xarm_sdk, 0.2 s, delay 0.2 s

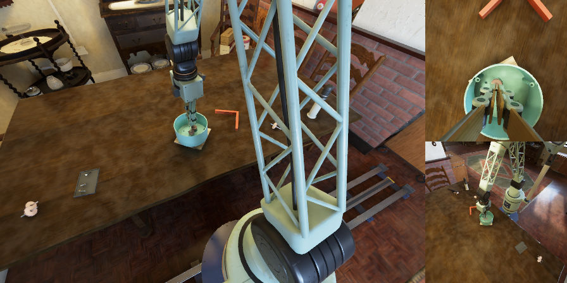R 619 35 85, 0 0 -100, -99 -15 0, 3. Base. Camera 49 180 670, 56 -25 -79, -41 -91 0
arm.set_servo_cartesian([618.8, 35.3, 85.1, -180.0, 0.0, -81.4])
arm.set_gripper_position(15)
base.move(0.0, 0.0, 0.0)

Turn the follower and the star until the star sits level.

arm.set_servo_cartesian([619.9, 35.9, 85.7, -180.0, 0.0, -91.7])
arm.set_gripper_position(0)
